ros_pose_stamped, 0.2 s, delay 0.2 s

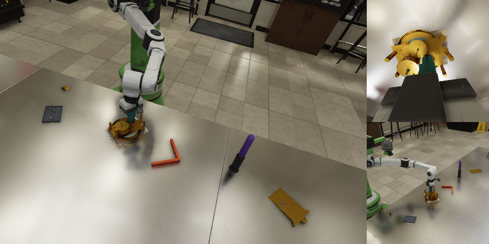R 870 324 77, -4 -3 -100, -85 53 2, 1. Base. Camera 1610 657 846, -73 -8 -68, -27 95 17
pose: {position: {x: 0.8697, y: 0.3242, z: 0.0773}, orientation: {x: 0.484, y: -0.875, z: 0.003, w: 0.022}}
gripper: {position: 0.0014}
base: {forward: 0.0000, left: 0.0000, turn_left: 0.000}

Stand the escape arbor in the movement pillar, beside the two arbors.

pose: {position: {x: 0.8698, y: 0.3243, z: 0.0770}, orientation: {x: 0.484, y: -0.875, z: 0.004, w: 0.021}}
gripper: {position: 0.0134}
